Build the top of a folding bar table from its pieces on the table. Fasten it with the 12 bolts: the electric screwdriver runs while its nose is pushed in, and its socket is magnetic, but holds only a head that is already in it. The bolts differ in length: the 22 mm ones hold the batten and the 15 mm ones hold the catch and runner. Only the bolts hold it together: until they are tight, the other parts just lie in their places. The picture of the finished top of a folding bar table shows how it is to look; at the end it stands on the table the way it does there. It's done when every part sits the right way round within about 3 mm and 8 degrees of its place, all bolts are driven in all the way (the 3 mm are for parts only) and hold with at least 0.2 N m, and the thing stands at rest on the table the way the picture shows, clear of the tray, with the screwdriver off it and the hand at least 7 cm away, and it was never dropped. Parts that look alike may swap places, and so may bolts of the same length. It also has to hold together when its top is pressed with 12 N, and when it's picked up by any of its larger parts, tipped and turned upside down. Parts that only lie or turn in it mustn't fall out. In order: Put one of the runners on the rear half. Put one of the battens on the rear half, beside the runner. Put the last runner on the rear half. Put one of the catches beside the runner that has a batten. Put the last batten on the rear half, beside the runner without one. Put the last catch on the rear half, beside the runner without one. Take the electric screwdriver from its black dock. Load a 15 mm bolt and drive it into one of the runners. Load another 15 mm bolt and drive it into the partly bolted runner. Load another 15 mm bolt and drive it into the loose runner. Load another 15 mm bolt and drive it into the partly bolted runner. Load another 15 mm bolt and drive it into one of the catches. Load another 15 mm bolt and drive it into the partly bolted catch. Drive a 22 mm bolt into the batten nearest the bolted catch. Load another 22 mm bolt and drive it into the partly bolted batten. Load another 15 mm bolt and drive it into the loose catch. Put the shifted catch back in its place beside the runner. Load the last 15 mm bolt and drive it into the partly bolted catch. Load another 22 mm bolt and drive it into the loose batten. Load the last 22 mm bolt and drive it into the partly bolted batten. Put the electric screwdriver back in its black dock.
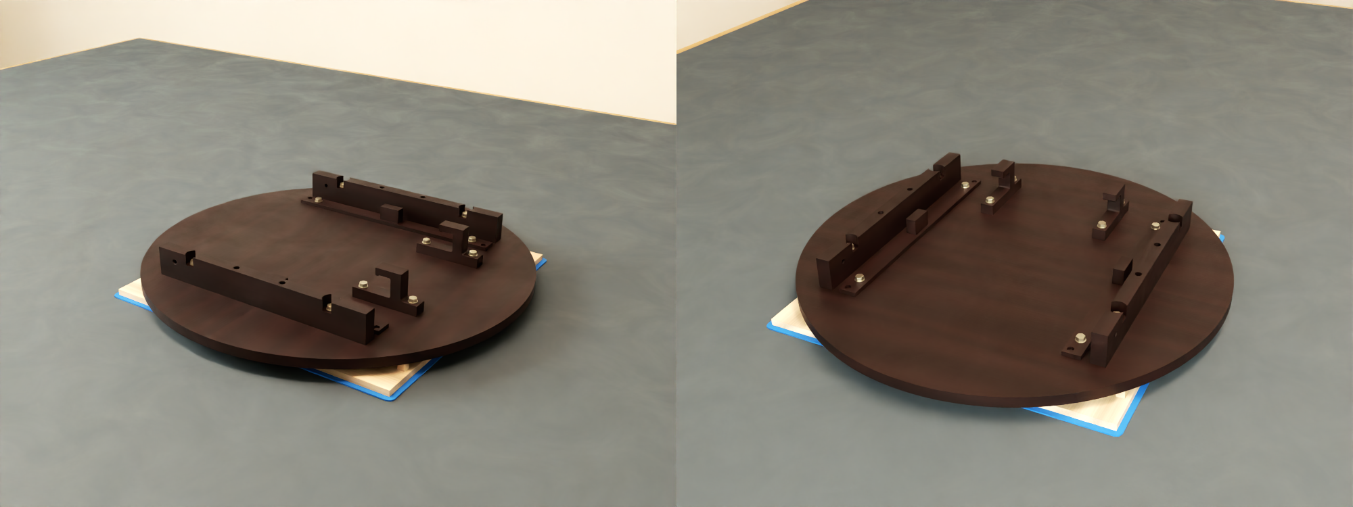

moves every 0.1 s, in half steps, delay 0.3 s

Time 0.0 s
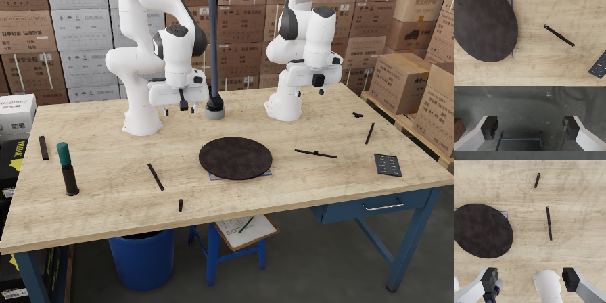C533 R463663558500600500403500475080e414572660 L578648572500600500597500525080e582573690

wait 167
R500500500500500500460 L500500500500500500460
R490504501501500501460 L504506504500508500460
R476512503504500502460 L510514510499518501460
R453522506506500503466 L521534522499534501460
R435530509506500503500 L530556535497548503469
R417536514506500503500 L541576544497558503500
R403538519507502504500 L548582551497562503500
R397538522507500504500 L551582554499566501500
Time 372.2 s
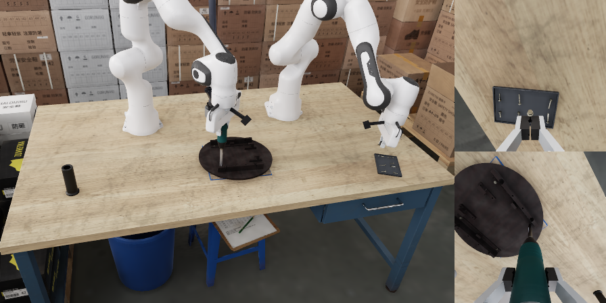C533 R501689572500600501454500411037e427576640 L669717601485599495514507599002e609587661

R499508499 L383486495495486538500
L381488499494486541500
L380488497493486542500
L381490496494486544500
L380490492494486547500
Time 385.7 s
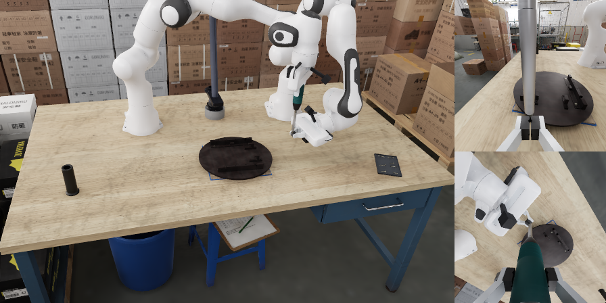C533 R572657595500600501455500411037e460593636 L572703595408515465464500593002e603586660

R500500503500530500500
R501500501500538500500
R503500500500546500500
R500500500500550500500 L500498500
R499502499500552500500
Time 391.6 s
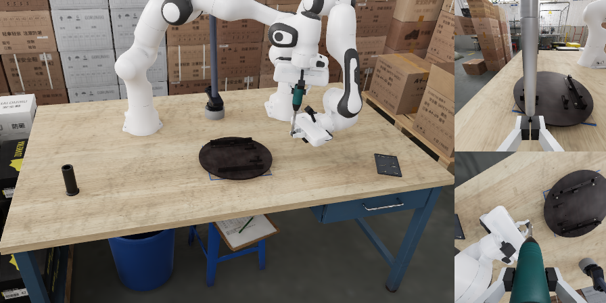C533 R572657595500600500401500513037e461593639 L572703595408515465464500593002e603586660

R499502499501450499500e499500501
R499500499500450500500
R500500500499450499500
R500500500500448500500
R500500500500448500500
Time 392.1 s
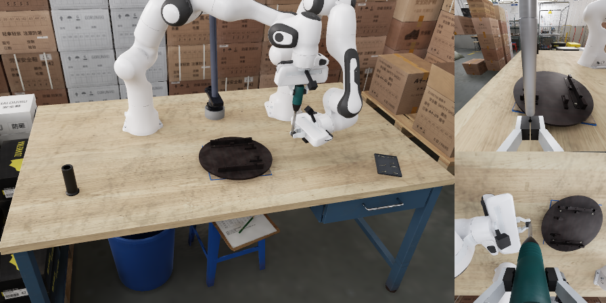C533 R572658595500600501405500468037e461594638 L572703595408515465464500593001e603586660

R500500500500450500500
R500500500500450500500
R499502499500450500500
R499500501500450500500
R499498501499462501500
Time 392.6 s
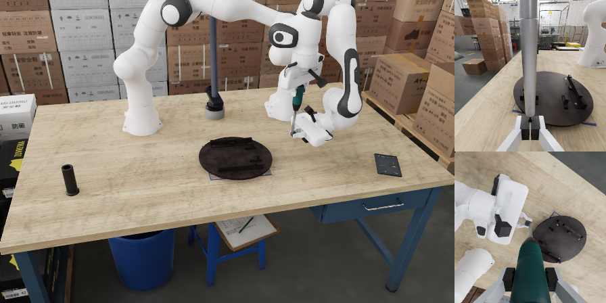C533 R572658595500600501427500431037e461594637 L572703595408515465464500593002e603586660

R500500500500492500500
R500500497500512500500
R500502497
R500502500499500501500
R500500500499494501500
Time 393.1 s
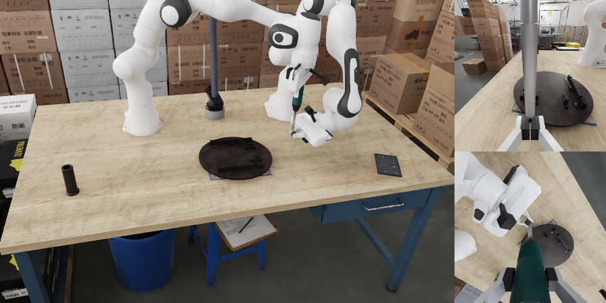C533 R572658595500600501453501412037e460593636 L572703595408515465464500593001e603586660

R500500500500494500500
hold
hold
R500500500
hold
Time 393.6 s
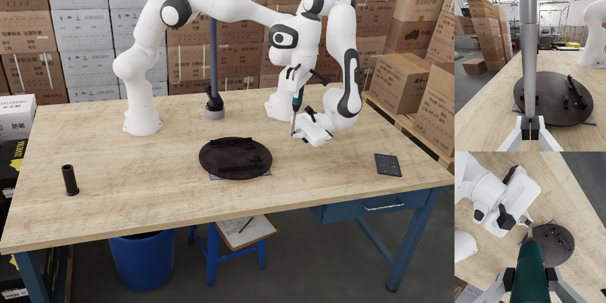C533 R572658595500600501453501412037e460594635 L572703595408515465464500593001e603586660

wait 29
R500498500499500501500
hold
hold
hold
hold
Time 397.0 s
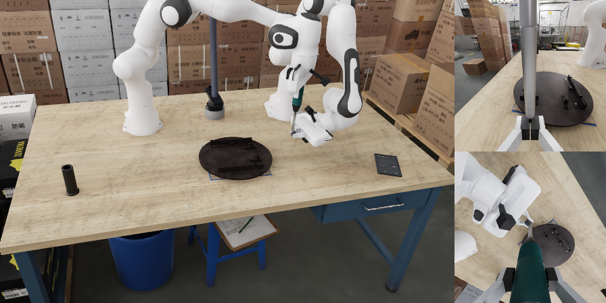C533 R572658595500600501453501412037e460594635 L572703595408515465464500593001e603586660

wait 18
L500500500500500500514
L500500500500500500509
hold
hold
L504500502
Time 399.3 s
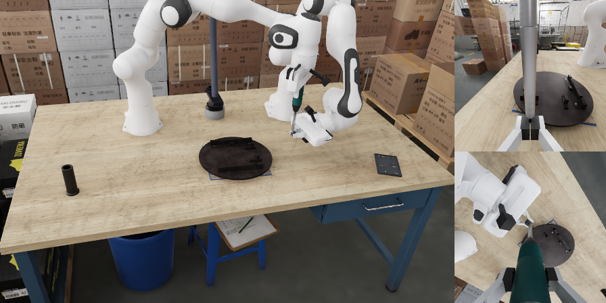C533 R572658595500600501453501412037e460594635 L572703595408515465464500593001e603586660

L517500506499502499500
R496500501 L535498511492504494500
R484508507 L555498515479512481500
R467514514 L569500515467520468500
R445522527500498500500 L580504513459526462500
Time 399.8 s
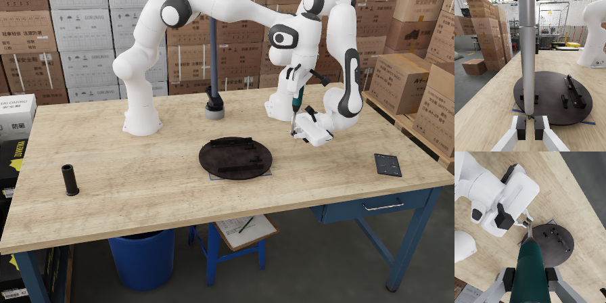C533 R572658595499600500453500412037e460594636 L572703595408515465464500593010e604586660

R429526536 L585508511457530460500
R417530543 L583512507456532462500
R409530547 L579514505457534463500
R406532549 L575516504457536466500
R412538547 L575516501457538466500
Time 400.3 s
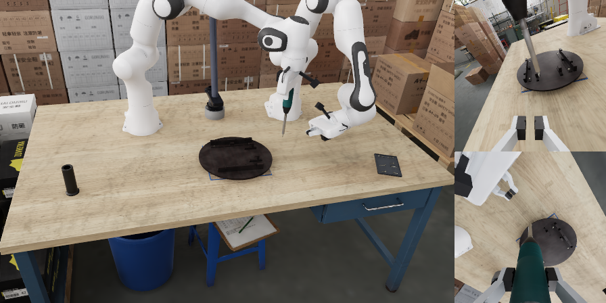C533 R562663599500600500454500411037e451586639 L591704599408531475486535593010e606585664

R435548533 L574516500457540469500
R461556517500500500500 L572512498459540470500
R484552504 L574512497459542470500
R497540500 L572512495460544472500
R501524499 L571516497461546473500
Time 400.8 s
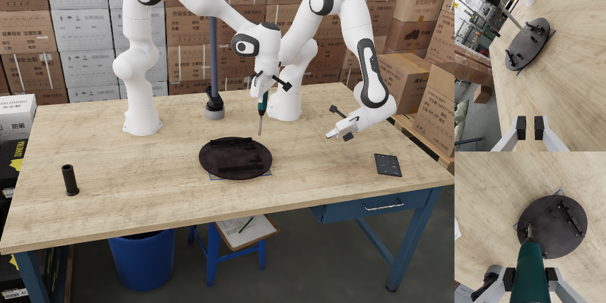C533 R541672610500600500454500411037e435577646 L609707600414549487526564572010e610586663

R500514500 L569516498461546473500
L568514497463548475500
L567512495464548476500
L564512495467550476500
L564510495467550476500
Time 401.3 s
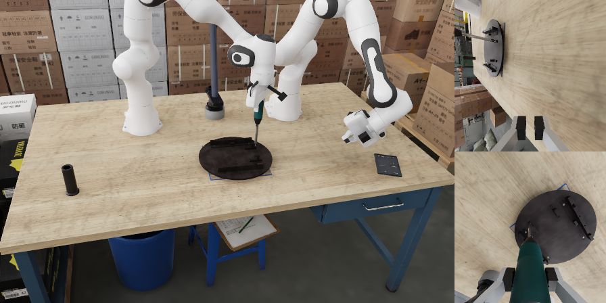C533 R538683611500600500454500411037e437578645 L628711599425567498564572526010e613589662

L564510495468552478500
L565510496470554476500
L565510496472554476500
L565508496472554476500
L565510496475554477500
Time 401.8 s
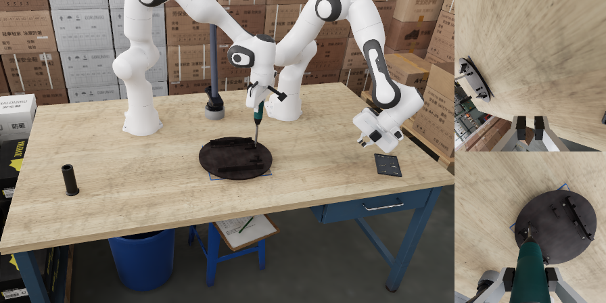C533 R538684611500600500454500411037e438578645 L647714598444582505577554466010e616591661

L565512496477556475500
L565516496478556477500
L565518496480556475500
L562524496481558474500e509512489
L557532496484558474500
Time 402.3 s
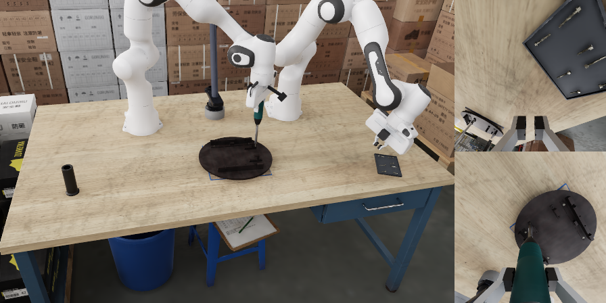C533 R538684611500600500454500411037e438578645 L665716597465594507555526420010e618592660

L547546500485558473500
L535552503488552473500
L516550502492536480500
L504542499496520487500
L499528499
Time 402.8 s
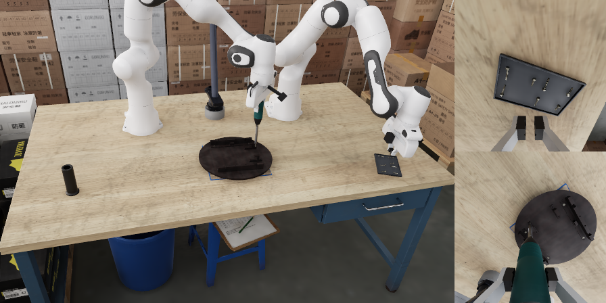C533 R538684611500600500454500411037e438578645 L680724596490599503508504400010e622596658

L497516500
L500504500
hold
hold
hold
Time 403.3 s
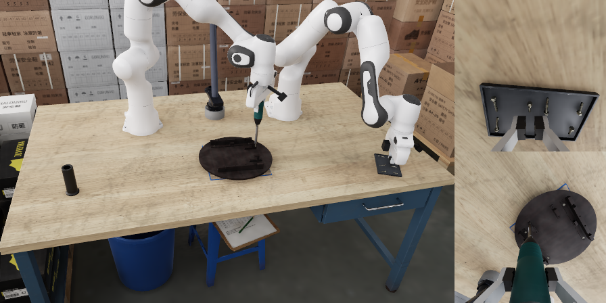C533 R538684611500600500454500411037e438578645 L682733596500600500489500401010e624601655

hold
hold
hold
hold
hold
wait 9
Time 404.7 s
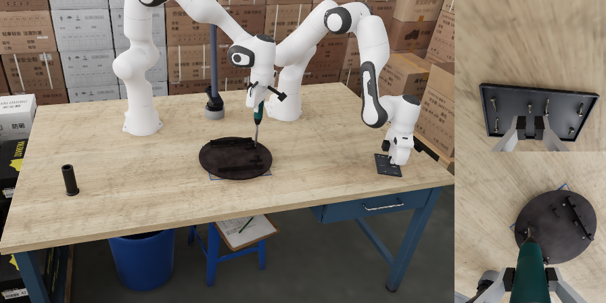C533 R538684611500600500454500411037e438578645 L682733596500600500490500401010e624601655

hold
hold
hold
hold
hold
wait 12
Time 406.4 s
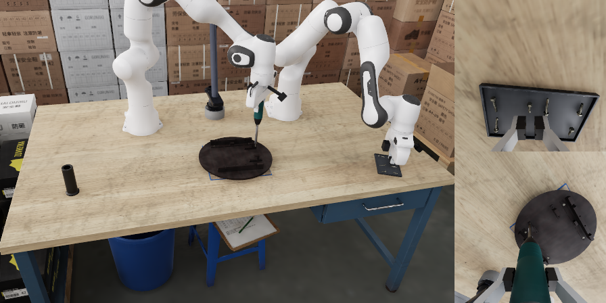C533 R538684611500600500454500411037e438578645 L682733596500600500490500401010e624601655

hold
hold
hold
hold
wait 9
R499498501 L500504500
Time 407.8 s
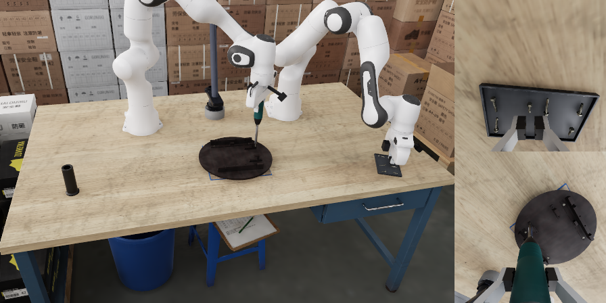C533 R538684611500600500454500411037e438578645 L682733596500600500490500401010e624601655

R497498503 L500510500500502500500
R497500503 L500514503
R499502501 L500512503
R500504500 L501508501
L500508500
L500506500
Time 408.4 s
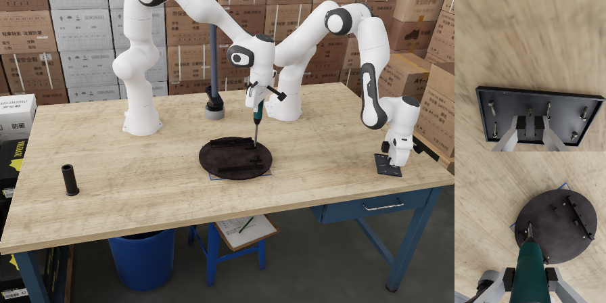C533 R538684612500600500454500411037e437578645 L682735596500600500489500401010e625602654

R500500500 L499504499
L499502499
R501500501
R501500501
hold
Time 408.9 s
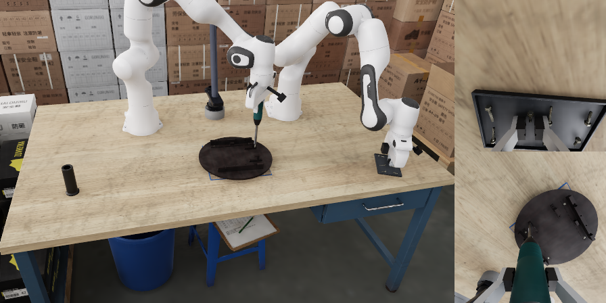C533 R538685612500600500454500411037e438578645 L682736596500600500489500401010e626603654

R500502500
hold
hold
hold
hold
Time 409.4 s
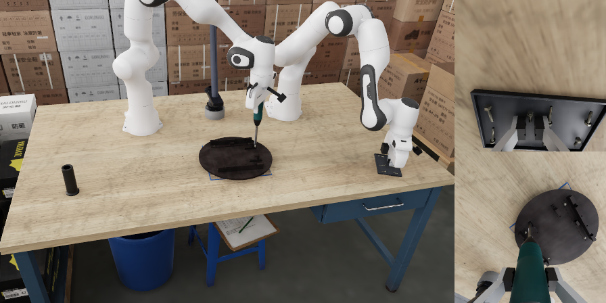C533 R538685612500600500454500411037e438578645 L682736596500600500489500401010e626603654

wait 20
R500500500 L500500500
R500502500
R500504500
hold
R500502500
hold
R500502500
R500502500
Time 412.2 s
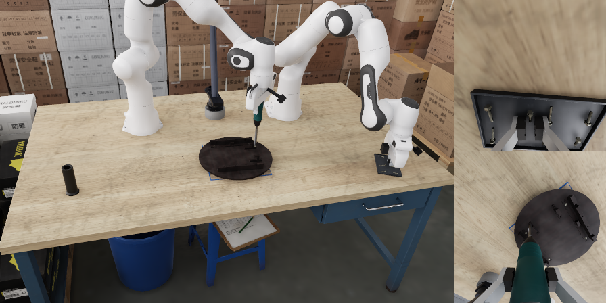C533 R538686612500600500454500411037e438578645 L682736596500600500489500401010e626603654

R500502500
R501502499
hold
hold
hold
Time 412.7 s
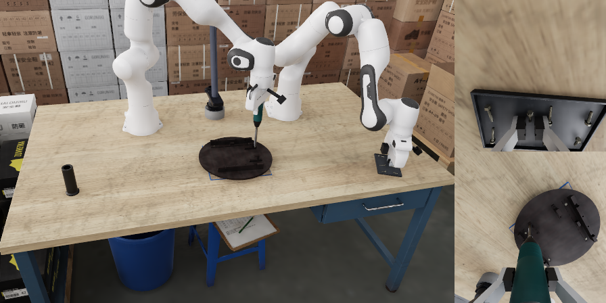C533 R538687612500600500454500411037e439579645 L682736596500600500489500401010e626603654

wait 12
R500504500 L500498500
hold
R500506500 L500496500
R500506500
hold
R500506500
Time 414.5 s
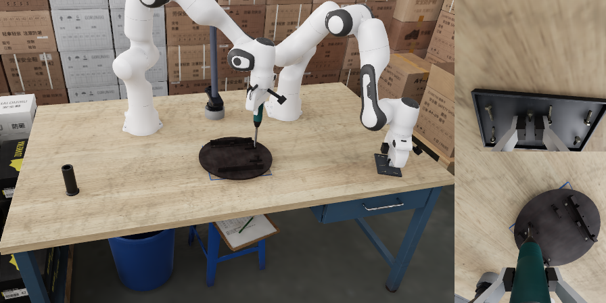C533 R538687612500600500454500411037e439579644 L682736596500600500489500401010e626603654

R500508500
hold
R499508501
hold
hold
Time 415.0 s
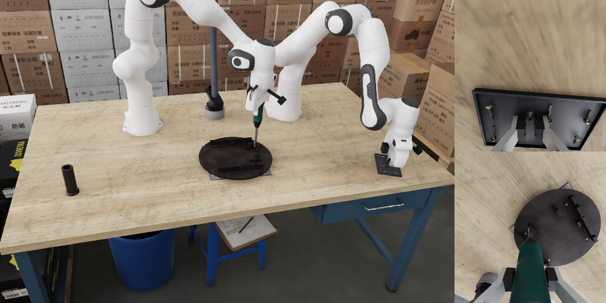C533 R538687612500600500454500411037e439579644 L682736596500600500489500401010e626602654

hold
hold
hold
hold
hold
